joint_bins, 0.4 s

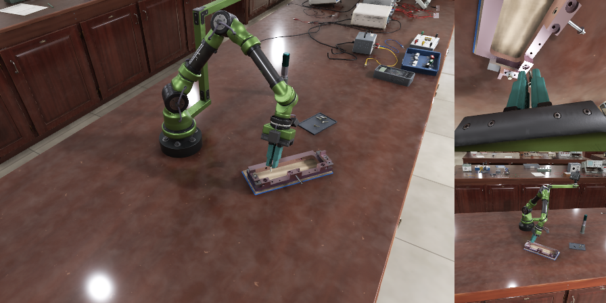R joints -49 34 -51 107 -11 57 75, 408 -20 861, 4 -39 -92, 100 2 3, 11. Camera 727 -774 1572, -42 65 -63, 85 53 -2

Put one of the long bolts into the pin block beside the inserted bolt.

130 141 131 137 131 110 135 0
